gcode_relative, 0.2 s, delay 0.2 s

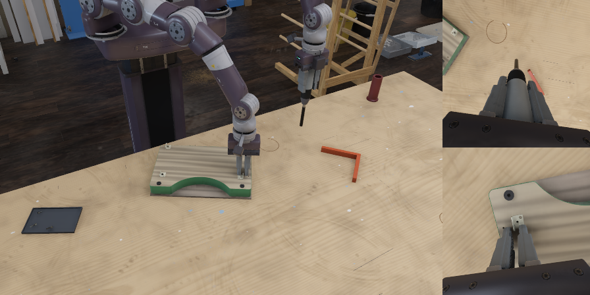R 512 64 55, 6 -4 -100, -51 -86 1, 12. L 449 329 251, 0 0 -100, 0 100 0, 32. Base. Camera 1332 -429 899, -70 36 -62, 46 89 -1

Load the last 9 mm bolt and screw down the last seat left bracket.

T1 G91 G1 X-0.2 Y0.6 Z6.8 A0.1 B-0.1 C-0.2 S12.3
T2 G91 G1 X0.7 Y-2.1 Z4.9 A0.0 B0.0 C0.0 S22.1
